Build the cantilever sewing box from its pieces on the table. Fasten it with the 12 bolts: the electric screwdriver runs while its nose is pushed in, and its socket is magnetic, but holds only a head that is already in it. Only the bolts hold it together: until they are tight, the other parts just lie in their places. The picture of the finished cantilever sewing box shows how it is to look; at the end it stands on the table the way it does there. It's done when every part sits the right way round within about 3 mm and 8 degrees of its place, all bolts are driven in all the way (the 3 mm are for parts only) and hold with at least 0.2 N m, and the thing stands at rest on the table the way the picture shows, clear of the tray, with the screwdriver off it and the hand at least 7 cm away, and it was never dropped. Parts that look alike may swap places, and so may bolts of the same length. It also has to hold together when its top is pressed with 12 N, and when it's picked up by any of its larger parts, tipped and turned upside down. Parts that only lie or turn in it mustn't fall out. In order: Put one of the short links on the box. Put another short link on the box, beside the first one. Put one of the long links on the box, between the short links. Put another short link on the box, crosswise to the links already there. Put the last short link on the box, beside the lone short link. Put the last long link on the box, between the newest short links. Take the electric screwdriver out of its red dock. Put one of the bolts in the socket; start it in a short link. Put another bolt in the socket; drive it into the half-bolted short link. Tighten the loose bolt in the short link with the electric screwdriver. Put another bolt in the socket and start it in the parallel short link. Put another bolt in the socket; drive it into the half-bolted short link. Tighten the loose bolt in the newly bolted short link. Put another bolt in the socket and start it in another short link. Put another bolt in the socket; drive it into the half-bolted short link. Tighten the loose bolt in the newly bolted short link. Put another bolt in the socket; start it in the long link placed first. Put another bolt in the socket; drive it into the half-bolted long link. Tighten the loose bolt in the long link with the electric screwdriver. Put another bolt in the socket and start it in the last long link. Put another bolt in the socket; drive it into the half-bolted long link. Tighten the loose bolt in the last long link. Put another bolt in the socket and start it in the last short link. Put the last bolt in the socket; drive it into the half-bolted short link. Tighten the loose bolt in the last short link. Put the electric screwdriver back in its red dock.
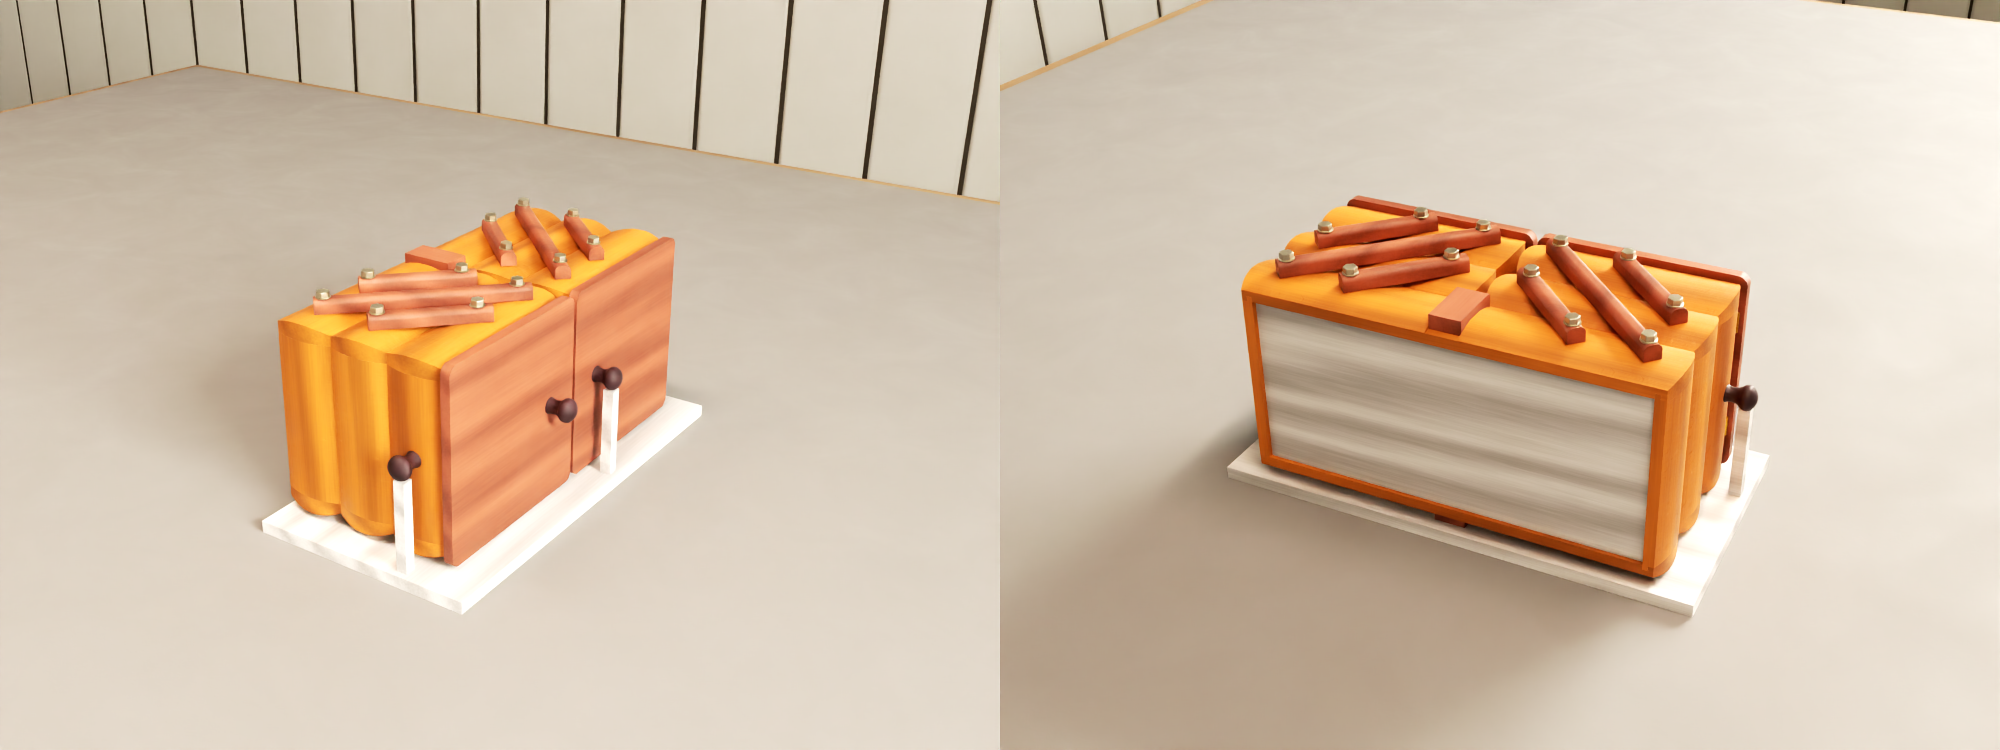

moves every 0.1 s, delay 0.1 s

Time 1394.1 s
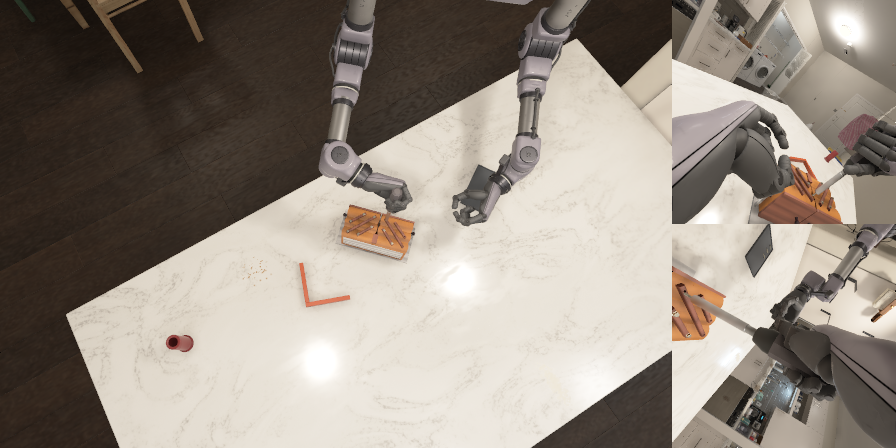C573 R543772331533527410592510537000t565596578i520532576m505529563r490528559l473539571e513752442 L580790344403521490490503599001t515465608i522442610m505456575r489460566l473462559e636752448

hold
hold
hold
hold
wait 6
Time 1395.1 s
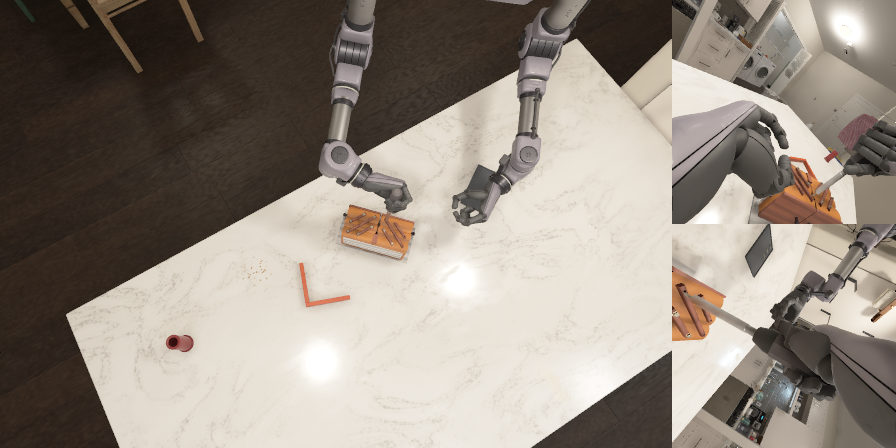C573 R543772331533527410592510537000t565596578i520532576m505529563r490528559l473539571e513752442 L580790344403521490490503599001t515465608i522442610m505456575r489460566l473462559e636752448

hold
hold
hold
hold
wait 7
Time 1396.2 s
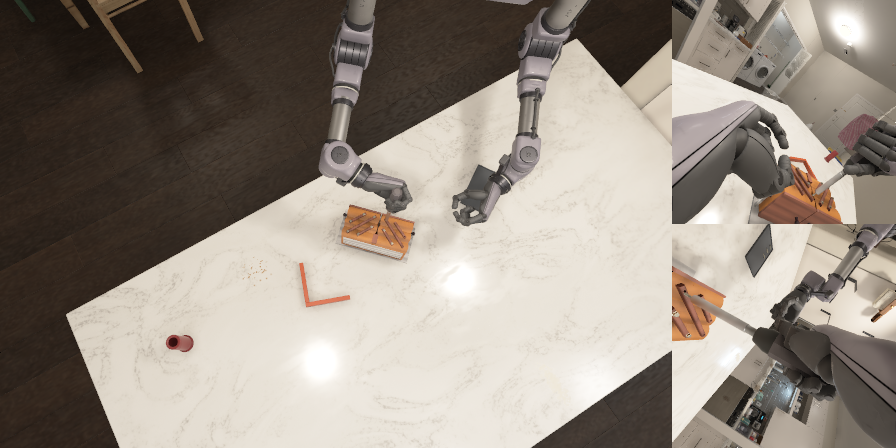C573 R543772331533527410592510537000t565596578i520532576m505529563r490528559l473539571e513752442 L580790344403521490490503599001t515465608i522442610m505456575r489460566l473462559e636752448

hold
hold
hold
hold
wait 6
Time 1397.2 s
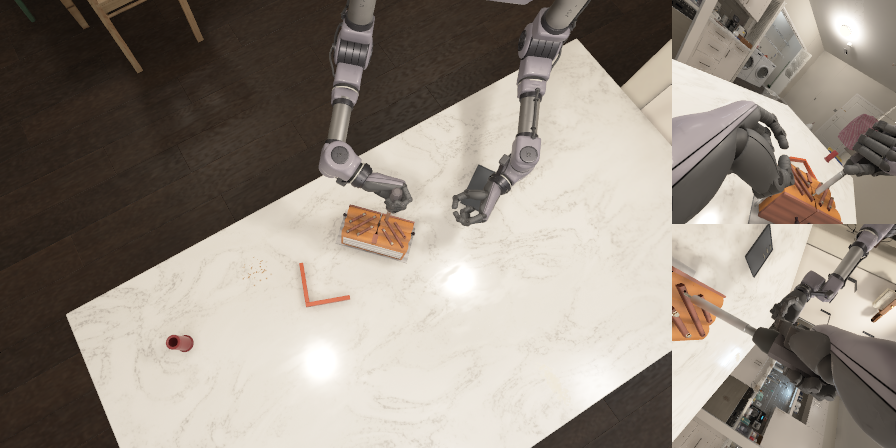C573 R543772331533527410592510537000t565596578i520532576m505529563r490528559l473539571e513752442 L580790344403521490490503599001t515465608i522442610m505456575r489460566l473462559e636752448

hold
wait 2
R501500501
hold
R501500501
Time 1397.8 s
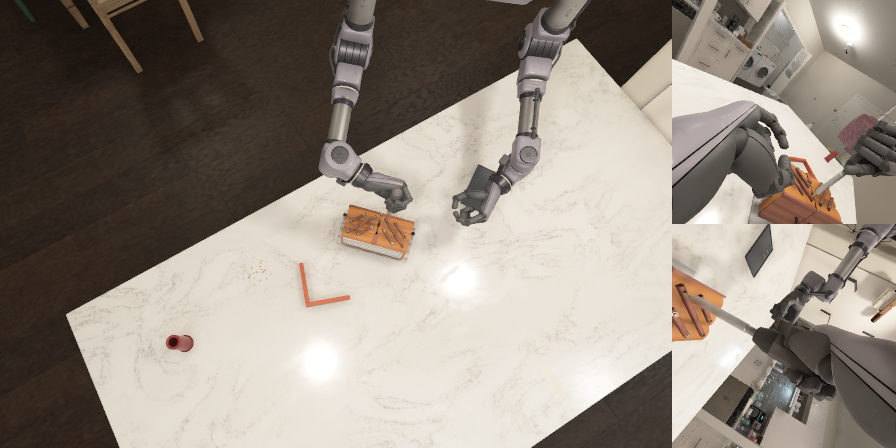C573 R543772332533527410592510537000t565596578i520532576m505529563r490528559l473539571e514752443 L580790344403521490490503599001t515465608i522442610m505456575r489460566l473462559e636752448

hold
hold
hold
hold
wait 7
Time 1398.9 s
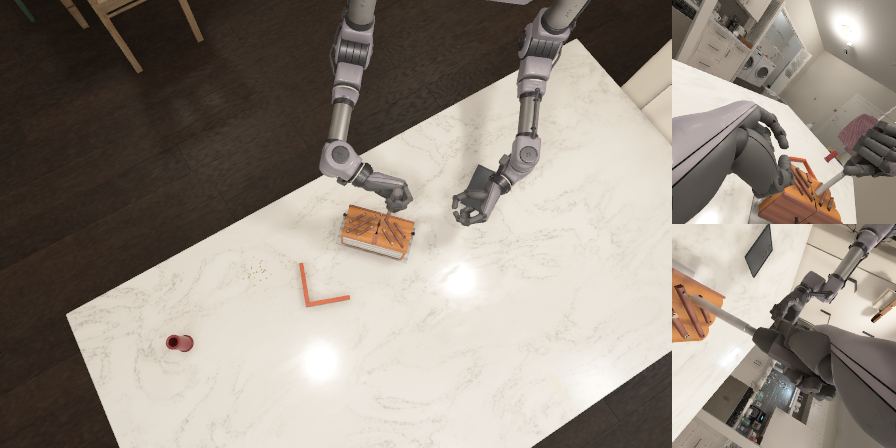C573 R543772332533527410592510537000t565596578i520532576m505529563r490528559l473539571e514752443 L580790344403521490490503599001t515465608i522442610m505456575r489460566l473462559e636752448

hold
hold
hold
hold
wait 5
